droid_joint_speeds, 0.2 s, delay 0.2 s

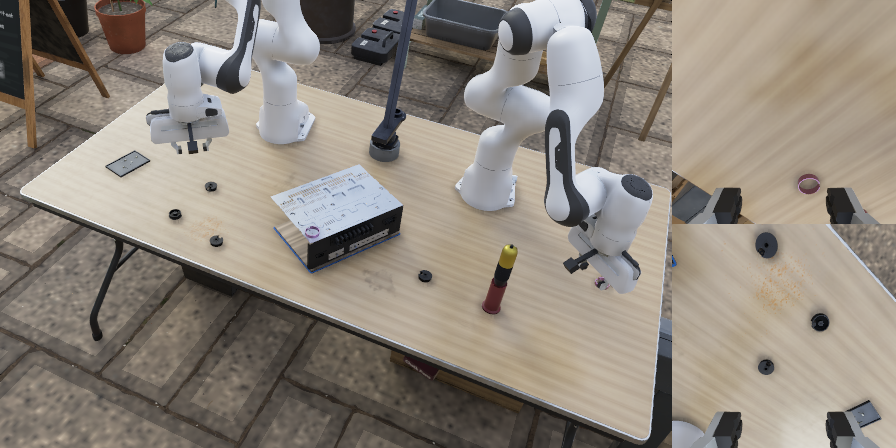R joints 4 -5 -5 141 0 44 -41, 529 -369 230, 0 0 -100, 64 -77 0, 56. L joints 8 14 -51 142 22 31 -103, 393 695 131, 0 0 -100, -67 -74 1, 56. Camera 1611 505 1215, -68 -28 -68, -42 91 5

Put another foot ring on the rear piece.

[0.00, 0.00, 0.00, 0.00, 0.00, 0.00, 0.00, 0.30, -0.61, 0.22, 0.40, 0.08, 0.48, -0.25, -0.68, 0.30]
